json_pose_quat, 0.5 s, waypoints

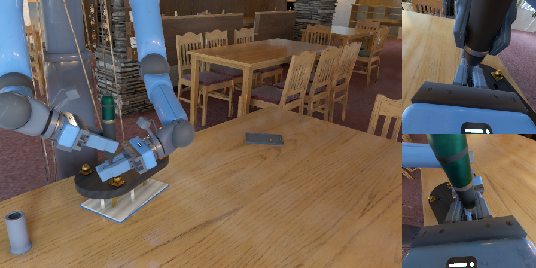R 528 -106 216, 11 87 -48, 99 -15 -3, 30. L 524 -126 140, -8 -95 -29, -100 8 3, 14. Base. Camera 1291 -403 573, -74 55 -38, 58 81 3
{"right": {"position": [0.528, -0.106, 0.216], "rotation": [0.344, -0.657, -0.556, -0.375], "gripper": 0.030}, "left": {"position": [0.524, -0.126, 0.140], "rotation": [0.447, 0.553, -0.582, 0.395], "gripper": 0.014}, "base": [0.000, 0.000, 0.000]}

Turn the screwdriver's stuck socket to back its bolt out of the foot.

{"right": {"position": [0.525, -0.107, 0.216], "rotation": [0.339, -0.648, -0.560, -0.389], "gripper": 0.000}, "left": {"position": [0.525, -0.126, 0.141], "rotation": [0.428, 0.568, -0.571, 0.409], "gripper": 0.000}}
